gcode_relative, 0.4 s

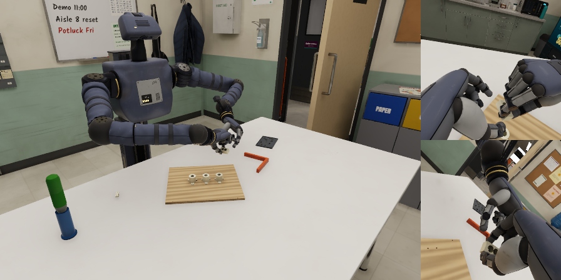R 514 85 152, -4 44 -90, -24 87 44, 6, tips 15 32 124, 16 61 125, 7 45 63, -10 43 56, -22 42 51. L 515 121 164, 24 -72 -65, -97 -25 -8, 32, tips 15 -14 124, 15 -79 125, 6 -43 74, -10 -41 66, -21 -39 59. Camera 1186 -616 624, -66 63 -41, 69 73 0

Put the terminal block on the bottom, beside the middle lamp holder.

T1 G91 G1 X0.0 Y0.0 Z0.0 A0.0 B0.0 C0.0 S0.0
T1 M100 (thumb) 1.0 0.2 -0.8
T2 G91 G1 X-2.5 Y7.7 Z7.8 A0.0 B0.0 C0.0 S32.2
